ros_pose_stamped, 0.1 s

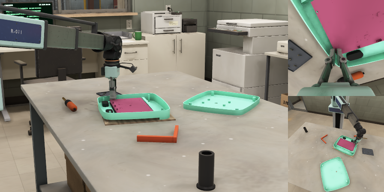R 661 454 47, 0 0 -100, -52 -85 0, 5. Base. Camera 56 -1239 473, 40 89 -23, 91 -41 -1
pose: {position: {x: 0.6610, y: 0.4539, z: 0.0474}, orientation: {x: -0.963, y: 0.270, z: 0.001, w: 0.000}}
gripper: {position: 0.0054}
base: {forward: 0.0000, left: 0.0000, turn_left: 0.000}

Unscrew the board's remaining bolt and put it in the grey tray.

pose: {position: {x: 0.6623, y: 0.4540, z: 0.0469}, orientation: {x: -1.000, y: 0.012, z: 0.003, w: -0.002}}
gripper: {position: 0.0059}
